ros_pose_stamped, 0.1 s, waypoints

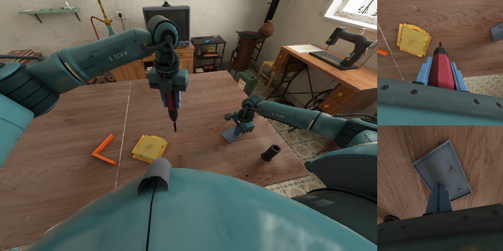R 447 -351 25, 0 1 -100, 100 10 0, 2. L 456 -24 282, 0 0 -100, -34 -94 0, 33. Base. Camera 105 -15 582, 62 -12 -77, -20 -98 0
right_pose: {position: {x: 0.4474, y: -0.3513, z: 0.0245}, orientation: {x: -0.672, y: -0.741, z: -0.001, w: 0.003}}
right_gripper: {position: 0.0018}
left_pose: {position: {x: 0.4563, y: -0.0242, z: 0.2822}, orientation: {x: -0.985, y: 0.171, z: 0.000, w: 0.002}}
left_gripper: {position: 0.0334}
base: {forward: 0.0000, left: 0.0000, turn_left: 0.000}

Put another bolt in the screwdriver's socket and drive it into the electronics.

right_pose: {position: {x: 0.4480, y: -0.2875, z: 0.0576}, orientation: {x: -0.686, y: -0.713, z: -0.116, w: 0.086}}
right_gripper: {position: 0.0002}
left_pose: {position: {x: 0.4559, y: -0.0241, z: 0.2833}, orientation: {x: -0.985, y: 0.171, z: -0.003, w: 0.002}}
left_gripper: {position: 0.0000}
base: {forward: 0.0000, left: 0.0004, turn_left: 0.000}
